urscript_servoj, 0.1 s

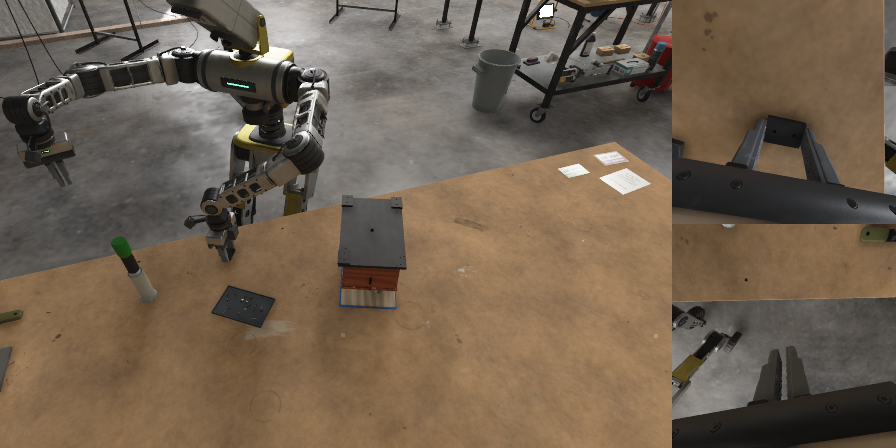R joints 95 41 -80 66 -92 103 -25, 548 -304 272, 0 -1 -100, 77 -64 1, 7. L joints 86 20 -118 88 -93 61 -11, 443 78 13, 0 0 -100, -99 -17 0, 42. Torso joints 398. Base. Camera 1110 668 960, -67 -24 -71, -34 94 0
servoj([1.6533, 0.7224, -1.3992, 1.1589, -1.6049, 1.8055, -0.4385]) # right
rq_move(238) # right
servoj([1.5032, 0.3460, -2.0541, 1.5281, -1.6222, 1.0608, -0.1881]) # left
rq_move(158) # left
set_torso([0.398])
set_base([0.000, 0.000, 0.0000])

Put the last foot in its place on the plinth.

rq_move(235) # right
servoj([1.5092, 0.3486, -2.0518, 1.5343, -1.6194, 1.0653, -0.1869]) # left
rq_move(181) # left
set_base([0.000, 0.000, -0.0002])
